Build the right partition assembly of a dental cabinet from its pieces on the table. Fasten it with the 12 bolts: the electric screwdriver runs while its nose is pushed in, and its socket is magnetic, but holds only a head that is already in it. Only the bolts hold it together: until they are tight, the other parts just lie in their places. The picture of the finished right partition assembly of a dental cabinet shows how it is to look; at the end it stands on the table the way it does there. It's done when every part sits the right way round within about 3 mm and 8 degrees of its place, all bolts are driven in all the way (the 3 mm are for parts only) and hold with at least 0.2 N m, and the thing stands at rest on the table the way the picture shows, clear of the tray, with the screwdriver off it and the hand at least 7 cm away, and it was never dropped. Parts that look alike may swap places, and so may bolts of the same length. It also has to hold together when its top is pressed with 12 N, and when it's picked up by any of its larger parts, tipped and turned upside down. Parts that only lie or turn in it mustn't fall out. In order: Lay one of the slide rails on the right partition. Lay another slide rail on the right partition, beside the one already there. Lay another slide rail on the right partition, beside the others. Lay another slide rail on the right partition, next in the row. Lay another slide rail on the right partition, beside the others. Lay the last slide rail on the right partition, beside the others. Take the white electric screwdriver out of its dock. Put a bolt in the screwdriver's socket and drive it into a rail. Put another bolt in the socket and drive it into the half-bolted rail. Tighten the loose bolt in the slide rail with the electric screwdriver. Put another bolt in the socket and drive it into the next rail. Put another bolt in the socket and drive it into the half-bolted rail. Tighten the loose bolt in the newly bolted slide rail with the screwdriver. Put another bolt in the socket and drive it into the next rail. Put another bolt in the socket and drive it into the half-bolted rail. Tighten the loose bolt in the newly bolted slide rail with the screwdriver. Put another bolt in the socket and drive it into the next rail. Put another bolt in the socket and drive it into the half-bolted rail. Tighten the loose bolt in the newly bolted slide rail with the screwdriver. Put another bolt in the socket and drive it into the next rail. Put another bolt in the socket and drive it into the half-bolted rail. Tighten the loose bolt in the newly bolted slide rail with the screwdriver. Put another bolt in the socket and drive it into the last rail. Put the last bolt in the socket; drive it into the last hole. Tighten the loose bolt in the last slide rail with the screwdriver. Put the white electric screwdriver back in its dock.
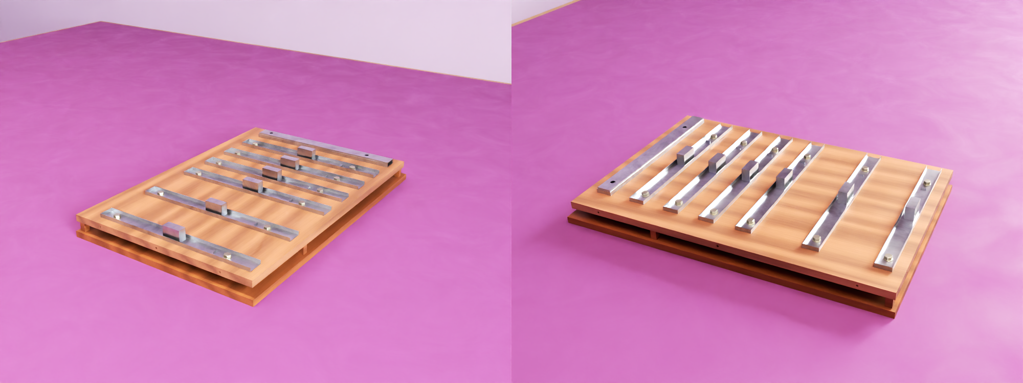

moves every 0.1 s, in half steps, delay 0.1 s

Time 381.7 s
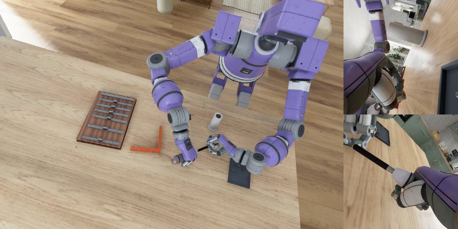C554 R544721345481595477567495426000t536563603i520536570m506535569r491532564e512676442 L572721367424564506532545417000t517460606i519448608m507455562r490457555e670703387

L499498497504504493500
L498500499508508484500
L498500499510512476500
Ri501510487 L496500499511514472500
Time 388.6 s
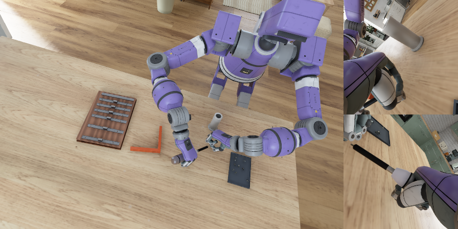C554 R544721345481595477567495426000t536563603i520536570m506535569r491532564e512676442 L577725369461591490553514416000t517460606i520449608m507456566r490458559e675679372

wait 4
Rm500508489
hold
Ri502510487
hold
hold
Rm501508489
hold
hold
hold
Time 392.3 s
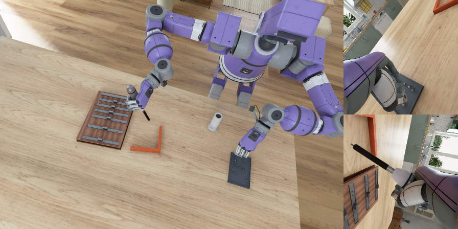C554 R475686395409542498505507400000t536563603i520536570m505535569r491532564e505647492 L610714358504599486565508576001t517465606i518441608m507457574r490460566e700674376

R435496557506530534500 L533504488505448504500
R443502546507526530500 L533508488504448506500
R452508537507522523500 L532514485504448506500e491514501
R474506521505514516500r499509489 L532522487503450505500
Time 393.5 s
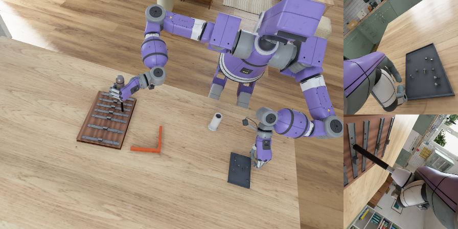C554 R459686409404512524478509403000t536563603i520536570m506535569r491532564e504648490 L624722352502600495489505599001t517465606i518441608m507457574r490460566e696683378

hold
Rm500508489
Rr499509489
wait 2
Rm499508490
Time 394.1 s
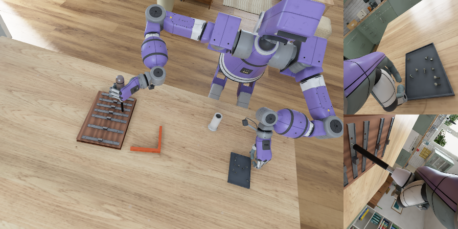C554 R459686409404512524478509403000t536563603i520536570m506535569r491532564e504648490 L624722352502600495490505599001t517465606i518441608m507457574r490460566e696683378

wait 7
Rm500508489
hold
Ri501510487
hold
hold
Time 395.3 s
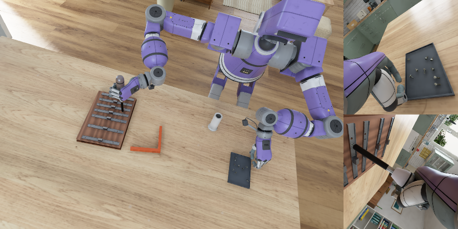C554 R459686409404512524478509403000t536563603i520536570m505535569r491532564e504648490 L624722352502600495490505599001t517465606i518441608m507457574r490460566e696683378

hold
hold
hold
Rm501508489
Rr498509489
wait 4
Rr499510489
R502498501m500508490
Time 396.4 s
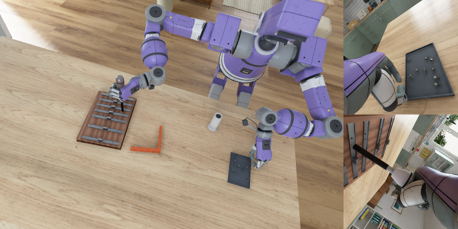C554 R459686409404512524478509403000t536563603i520536570m506535569r490532564e504648490 L624722352502600495490505599001t517465606i518441608m507457574r490460566e696683378

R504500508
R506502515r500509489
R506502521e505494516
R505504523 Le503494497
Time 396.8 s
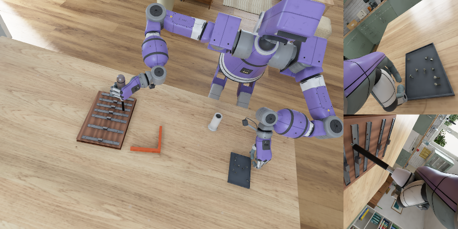C554 R460686412404512524478510403000t536563603i520536570m506535569r491532564e505647492 L624722352502600495490505599001t517465606i518441608m507457574r490460566e696683378

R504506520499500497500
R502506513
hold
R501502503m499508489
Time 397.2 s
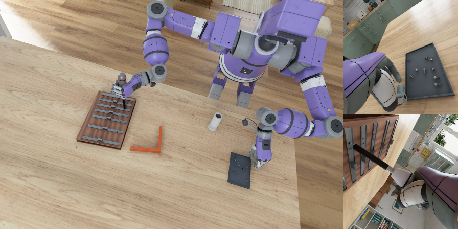C554 R460687415404513523478509403000t536563603i520536570m506535569r491532564e505646494 L624722352502600495490505599001t517465606i518441608m507457574r490460566e696682378

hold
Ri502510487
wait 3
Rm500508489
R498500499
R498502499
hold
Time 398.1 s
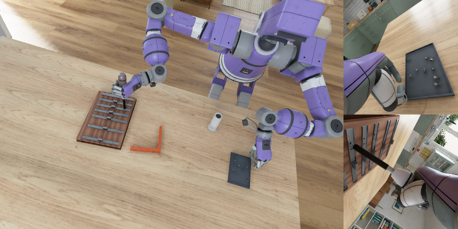C554 R460688415404513523478509403000t536563603i520536570m505535569r491532564e505646494 L624722352502600495490505599001t517465606i518441608m507457574r490460566e696682378

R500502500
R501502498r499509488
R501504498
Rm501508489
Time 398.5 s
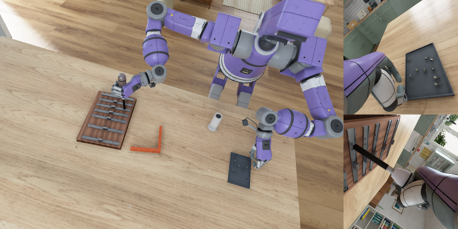C554 R460689415404513523478509403000t536563603i520536570m505535569r491532564e505646494 L624722352502600495490505599001t517465606i518441608m507457574r490460566e696682378

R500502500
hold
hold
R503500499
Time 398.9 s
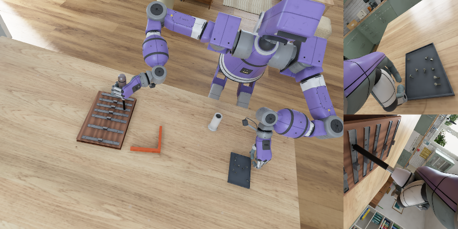C554 R460689415404513523478509403000t536563603i520536570m506535569r491532564e505646494 L624722352502600495490505599001t517465606i518441608m507457574r490460566e696682378

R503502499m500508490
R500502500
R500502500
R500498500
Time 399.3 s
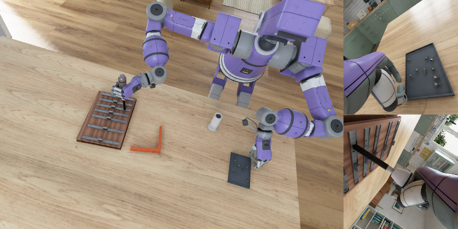C554 R460689414404513523478509403000t536563603i520536570m506535569r491532564e505647494 L624722352502600495490505599001t517465606i518441608m507457574r490460566e696682378

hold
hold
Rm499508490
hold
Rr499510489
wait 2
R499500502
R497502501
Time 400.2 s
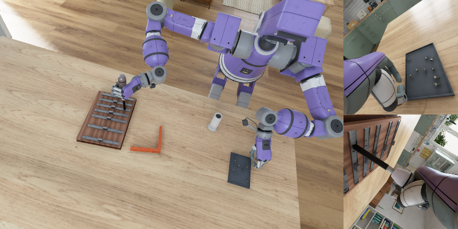C554 R460689414404513523478509403000t536563603i520536570m505535569r491532564e505647494 L624722352502600495490505599001t517465606i518441608m507457574r490460566e696682378

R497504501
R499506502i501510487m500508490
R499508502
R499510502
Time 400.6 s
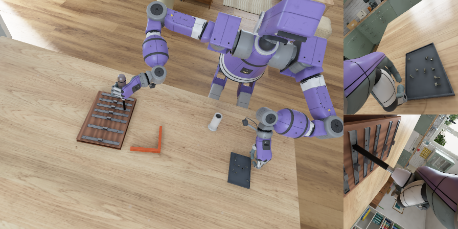C554 R460690415404514523478509403000t536563603i520536570m505535569r491532564e505646494 L624722352502600495490505599001t517465606i518441608m507457574r490460566e696682378

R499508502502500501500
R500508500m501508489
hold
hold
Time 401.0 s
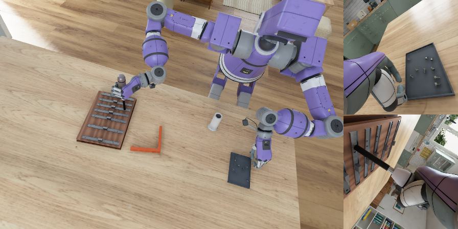C554 R460690415404514524478509403000t536563603i519536570m506535569r491532564e505647494 L624722352502600495490505599001t517465606i518441608m507457574r490460566e696682378

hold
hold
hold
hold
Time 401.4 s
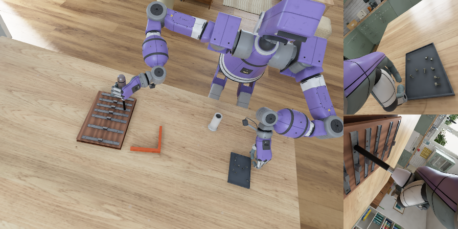C554 R460690415404514524478509403000t536563603i520536570m506535569r491532564e505647494 L624722352502600495490505599001t517465606i518441608m507457574r490460566e696682378

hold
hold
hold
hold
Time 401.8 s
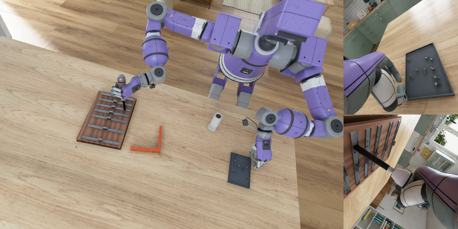C554 R460690415404514524478509403000t536563603i520536570m506535569r491532564e505647494 L624722352502600495490505599001t517465606i518441608m507457574r490460566e696682378

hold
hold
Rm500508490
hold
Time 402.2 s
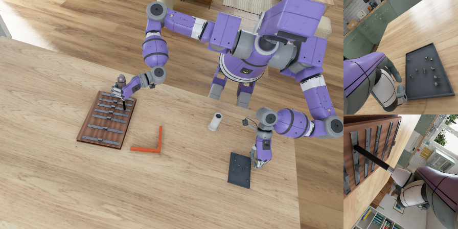C554 R460690415404514524478509403000t536563603i520536570m506535569r491532564e505647493 L624722352502600495490505599001t517465606i518441608m507457574r490460566e696682378

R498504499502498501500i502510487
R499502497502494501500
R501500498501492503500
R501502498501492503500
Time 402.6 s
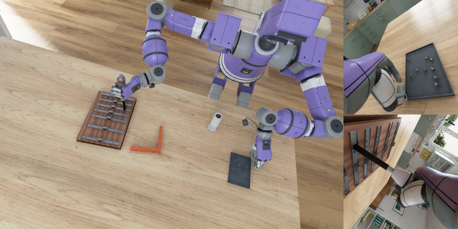C554 R460690414403514520481509402000t536563603i520536570m506535569r491532564e505646494 L624722352502600495490505599001t517465606i518441608m507457574r490460566e696682378

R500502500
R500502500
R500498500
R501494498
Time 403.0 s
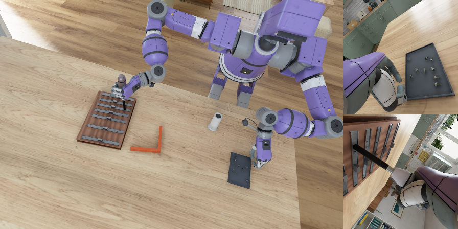C554 R460690414403514519482509402000t536563603i520536570m506535569r491532564e506645495 L624722352502600495490505599001t517465606i518441608m507457574r490460566e696682378

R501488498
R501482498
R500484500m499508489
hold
